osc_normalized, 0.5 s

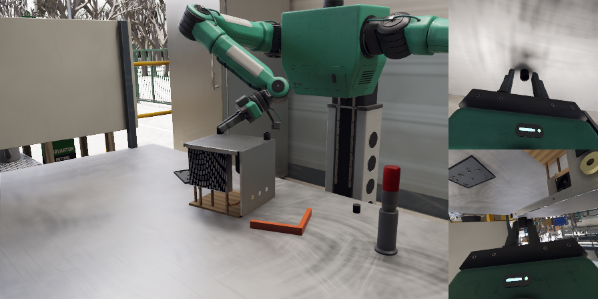R 527 -68 207, 72 -46 -52, 53 85 -2, 19. L 411 632 20, 0 0 -100, 0 -100 0, 38. Camera 1343 864 438, -64 -73 -24, -75 67 -3

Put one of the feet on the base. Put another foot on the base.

[0.000, 0.000, 0.000, 0.000, 0.000, 0.000, 1.00, 0.001, -0.016, 0.003, 0.012, 0.003, 0.000, 0.31]
